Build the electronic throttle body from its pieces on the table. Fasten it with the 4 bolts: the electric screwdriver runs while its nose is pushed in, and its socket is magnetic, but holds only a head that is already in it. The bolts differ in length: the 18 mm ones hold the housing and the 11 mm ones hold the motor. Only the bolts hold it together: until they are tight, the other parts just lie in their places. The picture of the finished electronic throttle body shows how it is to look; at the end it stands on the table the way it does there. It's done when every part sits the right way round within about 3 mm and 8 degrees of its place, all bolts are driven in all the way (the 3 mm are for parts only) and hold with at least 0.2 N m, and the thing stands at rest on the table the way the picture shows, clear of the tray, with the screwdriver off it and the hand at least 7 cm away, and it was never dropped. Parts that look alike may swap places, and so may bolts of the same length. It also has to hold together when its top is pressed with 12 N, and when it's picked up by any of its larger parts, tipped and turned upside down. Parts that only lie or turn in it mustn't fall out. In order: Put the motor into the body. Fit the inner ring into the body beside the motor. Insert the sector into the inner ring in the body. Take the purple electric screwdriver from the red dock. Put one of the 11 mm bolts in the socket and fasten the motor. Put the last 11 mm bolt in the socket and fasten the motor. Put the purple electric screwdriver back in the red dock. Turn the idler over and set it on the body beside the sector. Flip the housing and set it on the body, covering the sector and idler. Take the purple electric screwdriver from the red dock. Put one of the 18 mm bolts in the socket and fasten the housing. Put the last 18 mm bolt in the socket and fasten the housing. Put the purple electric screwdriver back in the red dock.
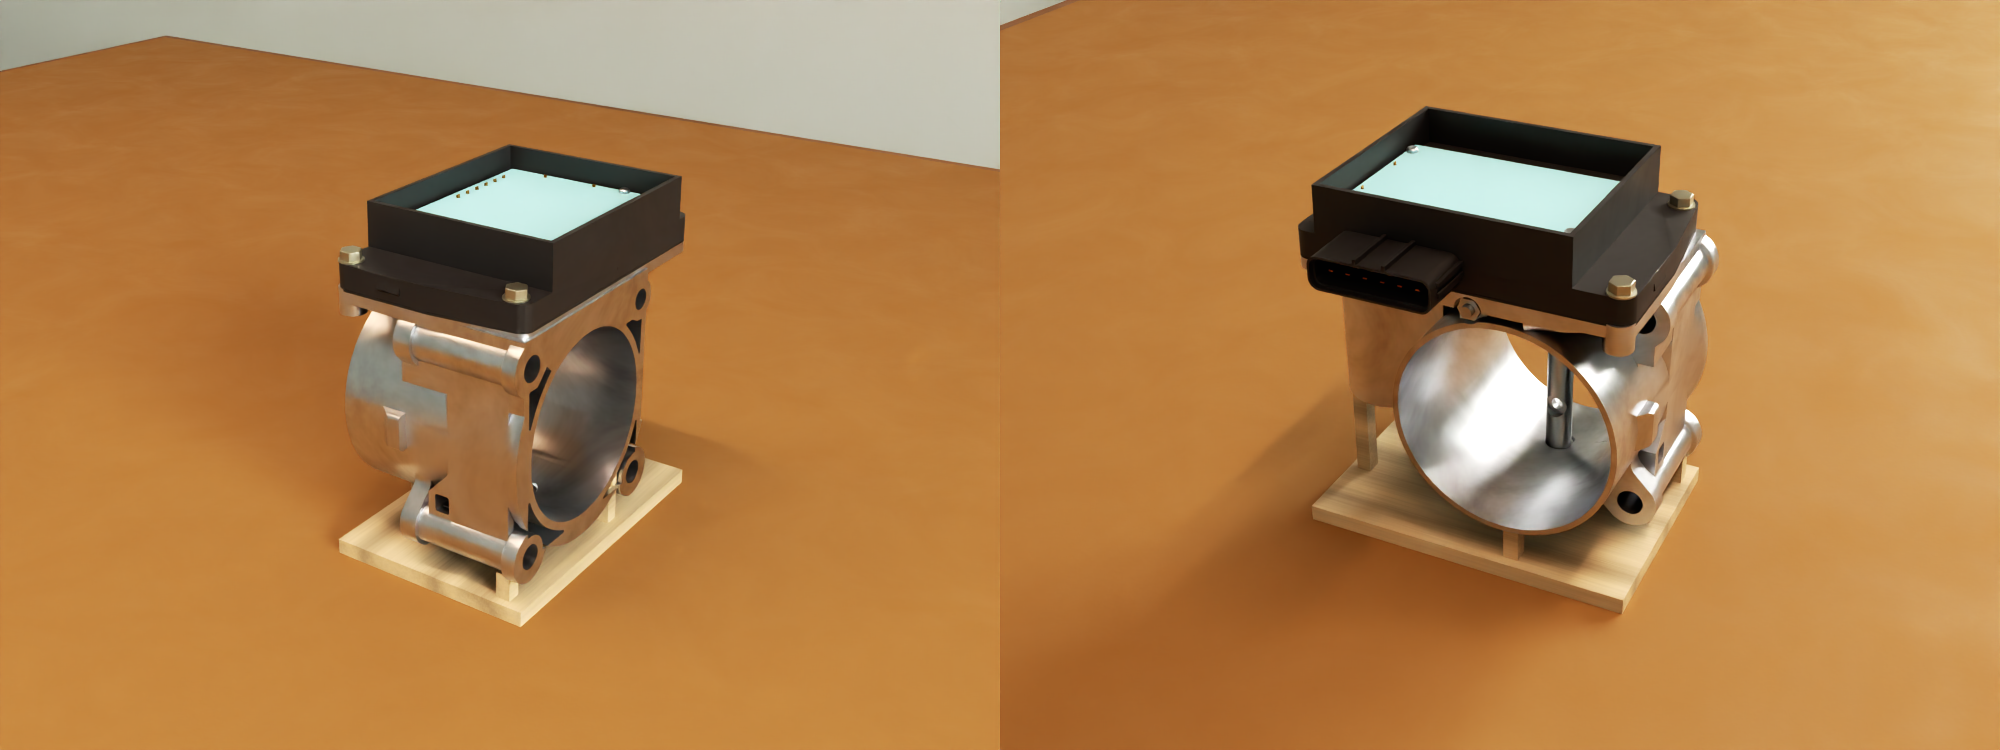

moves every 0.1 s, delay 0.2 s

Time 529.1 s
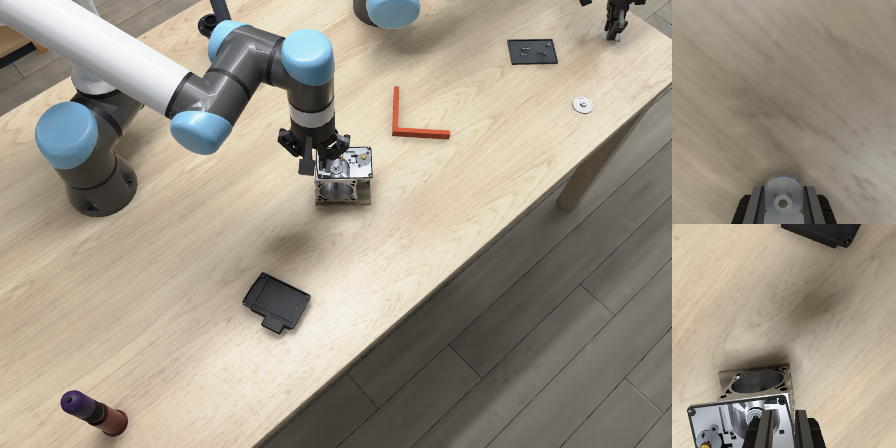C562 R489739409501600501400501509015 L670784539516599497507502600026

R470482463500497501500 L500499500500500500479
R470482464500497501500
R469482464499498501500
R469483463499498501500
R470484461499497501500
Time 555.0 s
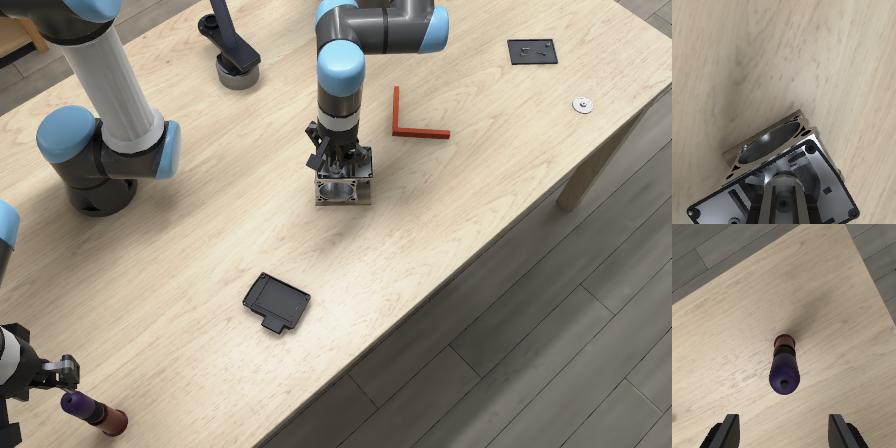C562 R400716298500600500402500480058 L500755421497600503412496547011

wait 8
L500499500
L500498500
L500497500
hold
L500499501
L500499501
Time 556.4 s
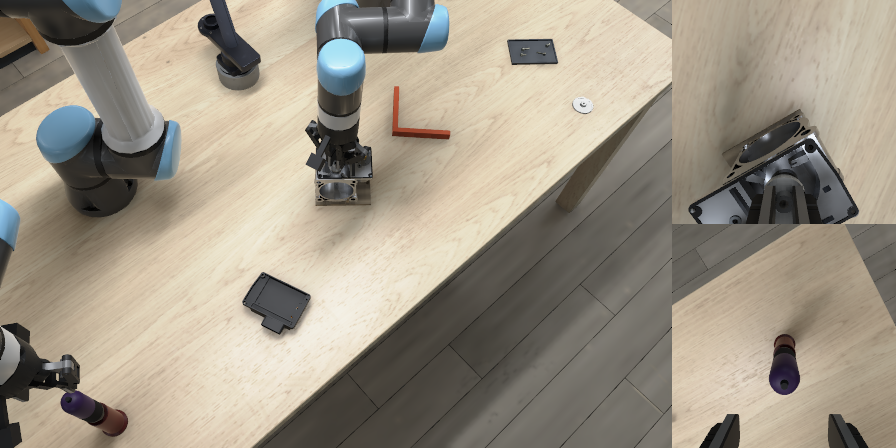C562 R400716298500600500402500480058 L500754421497600503412496547011

hold
hold
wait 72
L500500499502500500500
L500501499505499499500
L500502499507499499500
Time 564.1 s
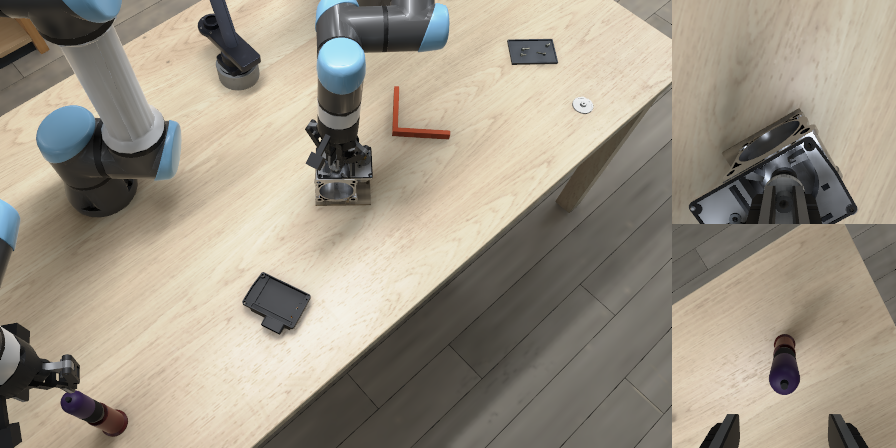C562 R400716298500600500402500480058 L500754421497600503412496547011

L500502499508500499500
L500502499507500499500
L500503500
L500503500
L500502501
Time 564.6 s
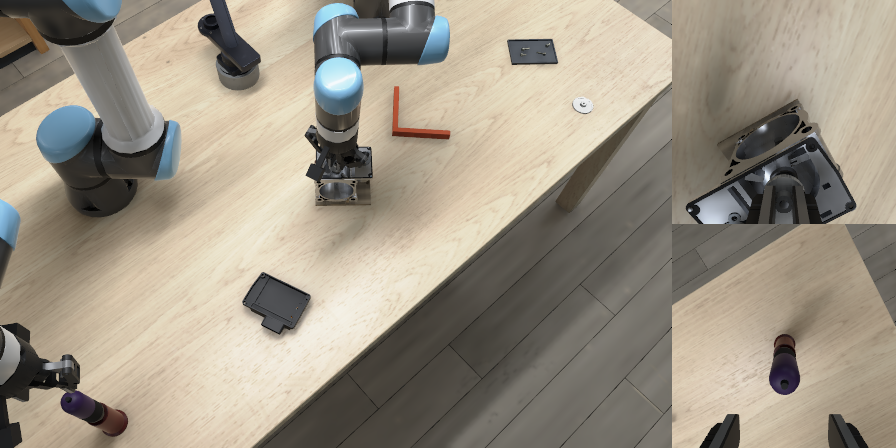C562 R400716298500600500402500480058 L500755420498599515411492545011

hold
L500502502
L500502502499500500500
L500502501497500500500
L500501501496500500500
L500500501495500501500
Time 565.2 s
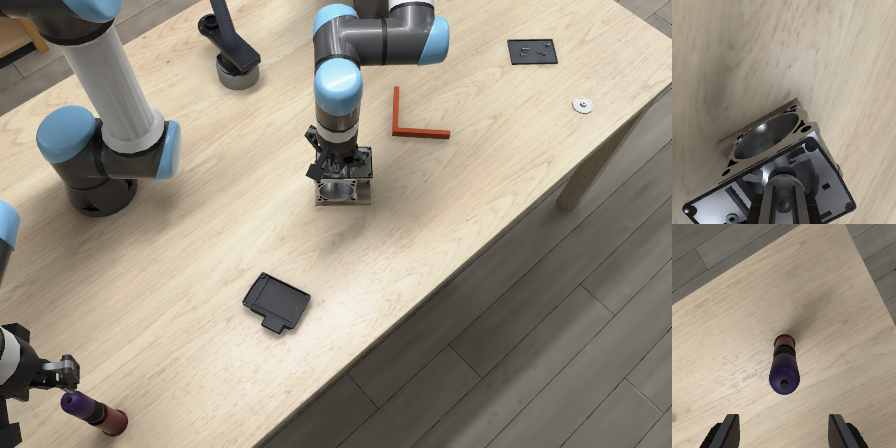C562 R400716298500600500402500480058 L500756421498599514411492545011

L500499501494500501500
L500500501494500501500
L500500501494500501500
L500500501493500501500
L500500501494500500500
